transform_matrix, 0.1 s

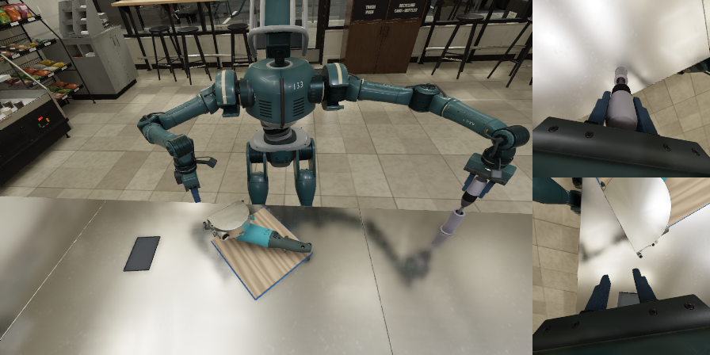R 400 -329 981, 1 0 -100, 94 33 1, 40. L 458 616 981, 1 0 -100, -75 -66 0, 38. Base. Camera 1044 -61 1618, -75 -2 -67, 3 100 -6
right matrix: -0.329 0.944 0.006 0.400 0.944 0.329 0.000 -0.329 -0.002 0.005 -1.000 0.981; gripper: 0.040
left matrix: 0.664 -0.748 0.006 0.458 -0.748 -0.664 -0.001 0.616 0.005 -0.003 -1.000 0.981; gripper: 0.038
base: 0.000 0.000 0.000

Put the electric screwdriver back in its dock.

right matrix: -0.329 0.944 0.006 0.400 0.944 0.329 0.000 -0.330 -0.002 0.005 -1.000 0.981
left matrix: 0.663 -0.749 0.004 0.457 -0.749 -0.663 -0.002 0.615 0.005 -0.002 -1.000 0.956; gripper: 0.000
